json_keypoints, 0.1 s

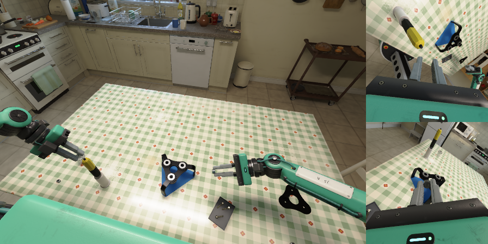R 451 -38 208, -19 94 -29, 74 33 59, 15. L 347 482 286, 10 -54 -84, 59 -64 49, 21. Head 14 46. Camera 131 20 800, 67 17 -72, 24 -97 0
{"right": {"points": [473.8, -150.5, 243.5, 438.4, -43.9, 197.8, 464.5, -32.2, 218.5]}, "left": {"points": [334.9, 546.2, 386.5, 359.5, 468.5, 296.1, 335.1, 494.9, 276.1]}, "head": [0.245, 0.803]}

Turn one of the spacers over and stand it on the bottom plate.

{"right": {"points": [504.1, -119.5, 247.4, 473.1, -3.9, 233.8, 488.9, 0.0, 245.4]}, "left": {"points": [354.8, 505.7, 385.3, 382.3, 419.0, 304.4, 355.8, 441.2, 282.0]}}
